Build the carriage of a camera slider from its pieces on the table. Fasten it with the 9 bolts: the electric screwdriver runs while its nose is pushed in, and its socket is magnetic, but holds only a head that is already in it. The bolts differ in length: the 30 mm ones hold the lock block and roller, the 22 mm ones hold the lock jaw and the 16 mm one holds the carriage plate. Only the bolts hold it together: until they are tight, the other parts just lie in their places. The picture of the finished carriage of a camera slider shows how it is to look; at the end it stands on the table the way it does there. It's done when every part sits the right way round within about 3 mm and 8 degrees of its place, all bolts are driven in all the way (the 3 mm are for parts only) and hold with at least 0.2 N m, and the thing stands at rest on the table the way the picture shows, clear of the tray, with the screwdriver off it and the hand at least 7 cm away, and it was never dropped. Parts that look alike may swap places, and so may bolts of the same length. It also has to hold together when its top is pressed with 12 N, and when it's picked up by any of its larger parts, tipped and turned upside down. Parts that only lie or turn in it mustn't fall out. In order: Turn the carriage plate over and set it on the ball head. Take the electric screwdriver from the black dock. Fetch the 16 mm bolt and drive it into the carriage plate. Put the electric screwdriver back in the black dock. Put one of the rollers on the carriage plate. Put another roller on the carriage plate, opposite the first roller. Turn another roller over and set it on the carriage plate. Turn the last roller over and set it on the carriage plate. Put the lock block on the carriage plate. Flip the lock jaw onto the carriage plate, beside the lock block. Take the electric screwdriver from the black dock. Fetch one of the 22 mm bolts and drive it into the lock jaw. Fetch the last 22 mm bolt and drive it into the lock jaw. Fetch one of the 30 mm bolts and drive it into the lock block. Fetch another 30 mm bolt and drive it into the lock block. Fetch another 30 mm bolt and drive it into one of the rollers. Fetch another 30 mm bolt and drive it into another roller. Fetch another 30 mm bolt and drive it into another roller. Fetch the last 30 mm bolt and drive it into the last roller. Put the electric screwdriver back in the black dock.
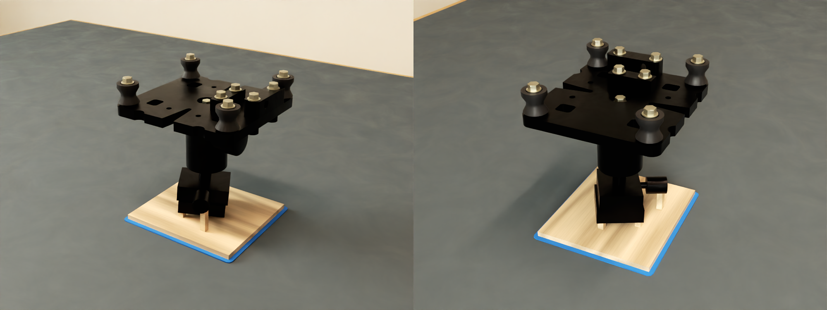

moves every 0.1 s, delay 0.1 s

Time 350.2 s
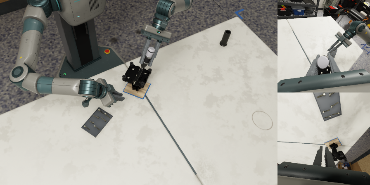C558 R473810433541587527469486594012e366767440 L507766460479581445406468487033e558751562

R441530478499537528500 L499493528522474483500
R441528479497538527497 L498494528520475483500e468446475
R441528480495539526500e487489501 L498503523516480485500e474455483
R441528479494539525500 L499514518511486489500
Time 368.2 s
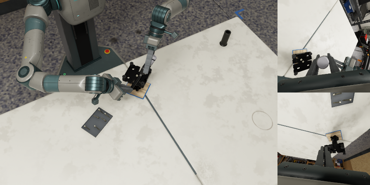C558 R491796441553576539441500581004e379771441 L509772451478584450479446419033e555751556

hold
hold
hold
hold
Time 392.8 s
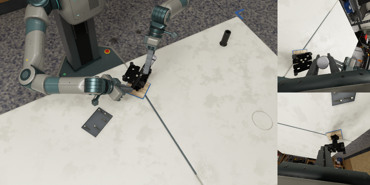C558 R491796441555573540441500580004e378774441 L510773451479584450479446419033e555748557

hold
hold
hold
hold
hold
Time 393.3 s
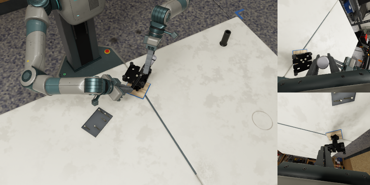C558 R491796441555573540441500581004e379775442 L510773451479584450479446419033e555751556

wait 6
R500499502500500500515
R500499502500500500508
hold
hold
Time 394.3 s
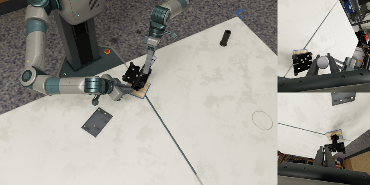C558 R491796441555573540441500581012e379775442 L510773451479584450478446419033e555750556

R498501500 L501496502
R495506497 L504492505500500500500
R489514493500502502500 L507488510501503496500
R480523489501509508500 L508485518502511486500
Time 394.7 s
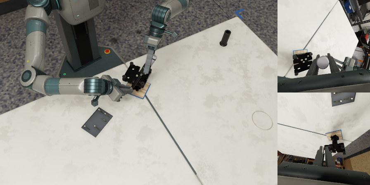C558 R489799439554574540442499581012e378776442 L511771452480585451476447419033e555749557

R472528485503518515500 L507484525504519476500
R467530484504527523500 L506484530506525469500
R464530482504533528500 L506484532509528467500
R464530483503537531500 L507485533511530467500
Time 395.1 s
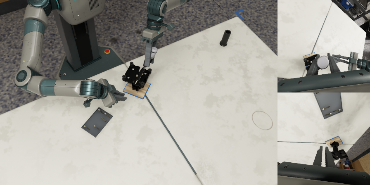C558 R478810433544586528472484595012e371775441 L513767462499592461438469428033e554739557

R463531482502539531503 L508487531512529470500
R464529483500541529500 L506497526511524475500
R464528482498542527497 L504506519509518482500
R464525482495542525500 L502514512505510489500
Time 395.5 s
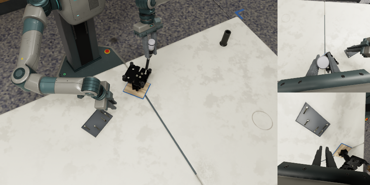C558 R466820427522597511526483595010e370771440 L515766470516594471415498447033e551730556

R465526483494540524500 L501514506
R469527487494534520500 L501510503
R476528491495526515500
R485527496497515508500
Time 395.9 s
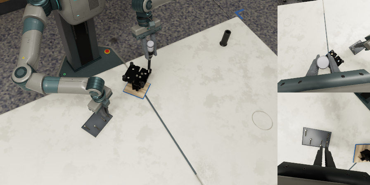C558 R457829422503600501560497580010e372770440 L516770471518594471414500448033e551732556

R493523500499507504500
L499498502
R500506502
hold
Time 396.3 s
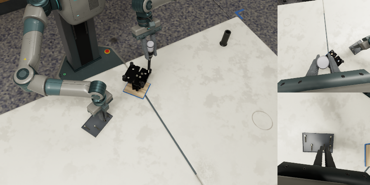C558 R455835422500600500565500576010e372773441 L515770471518594471414500448033e551732556

hold
hold
hold
hold
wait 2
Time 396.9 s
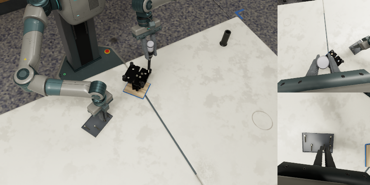C558 R455835422500600500565500576010e372773441 L515770471518594471414500448033e551732556

hold
hold
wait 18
L499500501
L499502501
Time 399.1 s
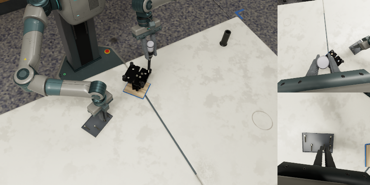C558 R455835422500600500565500576010e372773441 L515770471518594471414500448033e551732556

L499504501
L499505502
L500506502
L500506502
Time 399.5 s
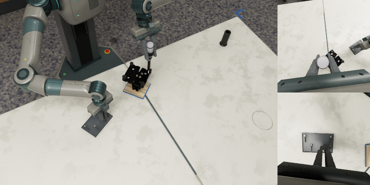C558 R455835422500600500565500576010e372773441 L515772471518594471414500448033e551733556

L500506501
L499505501
L499505501
L500505502
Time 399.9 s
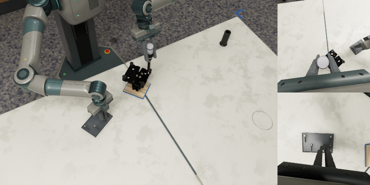C558 R455835422500600500565500576010e372773441 L515775470518594471414500448033e552735556

L500506502
L500506502
L500506502
L500506501
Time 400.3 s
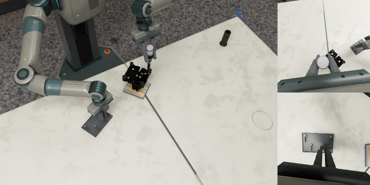C558 R455835422500600500565500576010e372773441 L515777471518594471414500448033e552736556

L500504501
hold
hold
R500499501 L500502501
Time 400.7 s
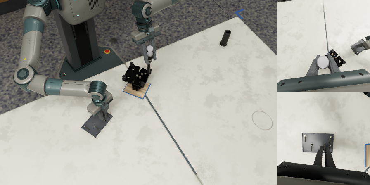C558 R455835422500600500565500576010e372773441 L515778471518594471414500448033e552737556

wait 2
R500499501
R500502501 L500503501
R500506501 L500504501
R500511501
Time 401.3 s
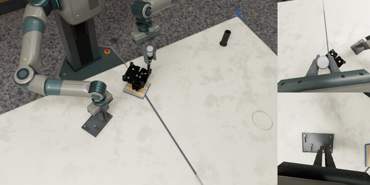C558 R455836422500600500565500576010e372773441 L515778471518594471414500448033e552737556

R501512501499499500500
R501511501
R501508501 L500503501
R500505501500500500500
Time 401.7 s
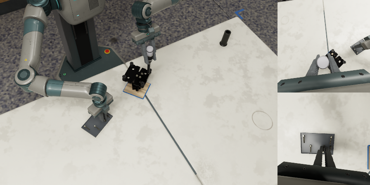C558 R456840422500600500564501577010e373775441 L515779471518594471414500448033e553737556

L500504501
hold
R500499501500500500490
hold
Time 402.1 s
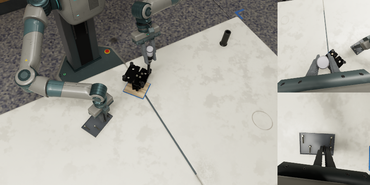C558 R456841422500600500564500577004e373776441 L515779471518594471414500448033e553737556

L500503501
L500504501
hold
hold
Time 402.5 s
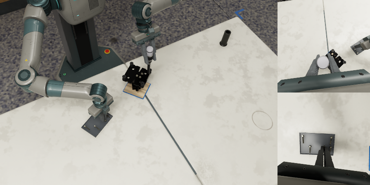C558 R456841422500600500564500577004e373776441 L515779471518594471414500448033e553737556

hold
L500504501
hold
hold
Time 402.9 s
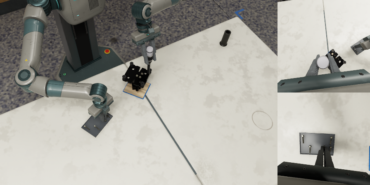C558 R456841422500600500564500577004e373776441 L515780471518594471414500448033e553738556

hold
hold
R500492501
R500484501 L500504501
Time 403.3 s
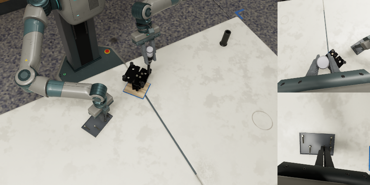C558 R456841422500600500564500577004e373775441 L515780471518594471414500448033e553738556

R502472501500497498500
R505464502501493496500
R515461506503483490500
R525462512505471484500
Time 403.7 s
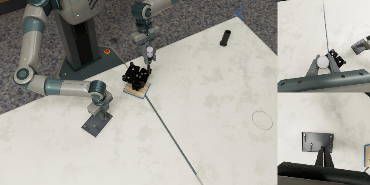C558 R456832422503600500560498580004e372771441 L515780471518594471414500448033e553738556

R532466517506462479500 L500504501
R535468519506458476500
R536470520504458474500
R537470519502459472500
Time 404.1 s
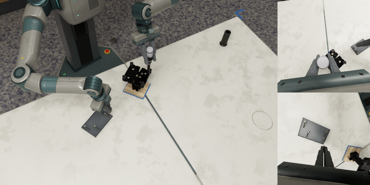C558 R468819428526595515512481597004e370771441 L515780471518594471414500448033e553738556

R538470519499460470500
R538468518497461468500
R536468519496463469500 L500504501
R533467519495467471500
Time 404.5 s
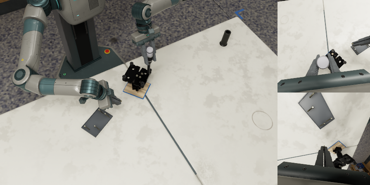C558 R481809435548582532460488591004e372776441 L515780471518594471415500447033e553738556

R527471516497477479500
R520476513498487488500
R511485508
R505492505
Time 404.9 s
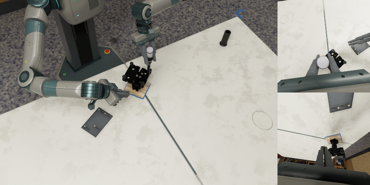C558 R488801439555573540441499581004e377777442 L515781471518594471414500448033e553738556

R501497502500500499500 L500504501
hold
hold
hold
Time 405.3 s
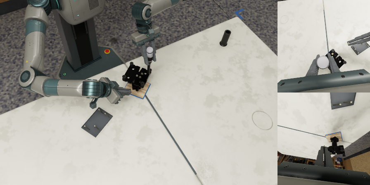C558 R489800439555573540441500581004e377777442 L515781471518594471414500448033e553738556

hold
L500500501
L500494501
L500486501
L499479501
